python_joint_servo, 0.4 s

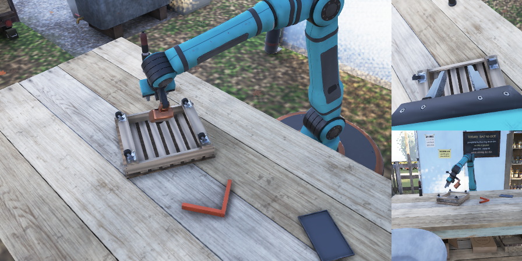R joints 24 13 93 -35 80 -78, 658 -402 153, -28 -49 -83, -88 48 2, 52. Base. Camera 1260 389 889, -52 -52 -68, -69 72 -1
arm.servo_j([0.419, 0.228, 1.622, -0.605, 1.395, -1.357])
arm.gripper.move(0.052)
base.move(0.000, 0.000, 0.000)

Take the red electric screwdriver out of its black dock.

arm.servo_j([0.573, 0.201, 1.571, -0.488, 1.362, -1.552])
